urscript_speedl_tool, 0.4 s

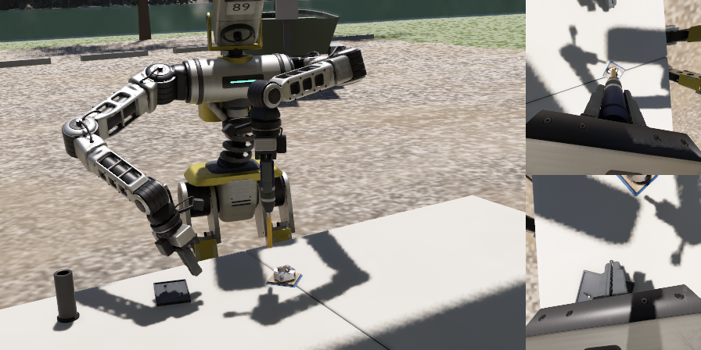R -176 621 1392, 40 91 15, 63 -15 -77, 2. L -1 430 1431, 0 100 0, 5 0 100, 33. Base. Camera 1435, -1 27 96, 100 3 0

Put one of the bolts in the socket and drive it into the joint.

speedl(in_tool([0.108, 0.067, 0.042, -0.34, 1.07, 0.40]), a=5) # right
rq_move(255) # right
speedl(in_tool([0.000, 0.000, 0.000, 0.00, 0.00, 0.00]), a=5) # left
rq_move(255) # left
set_base([0.000, 0.000, 0.000])
